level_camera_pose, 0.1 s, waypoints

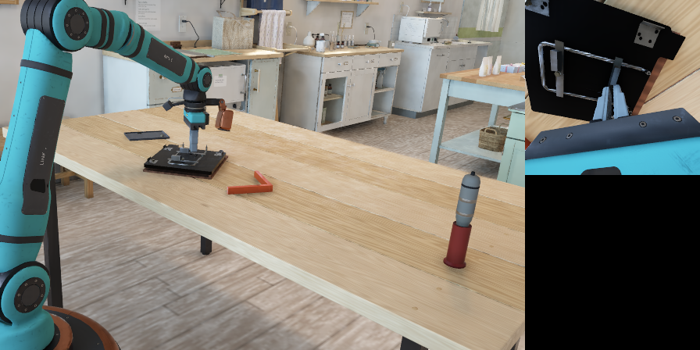R -191 490 1666, 0 100 0, -33 0 94, 6. Base. Camera 1297, 2 32 95, 100 -7 0
R452622666500600500467500594006 B500500500

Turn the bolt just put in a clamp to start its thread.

R452622667500600499467501595003
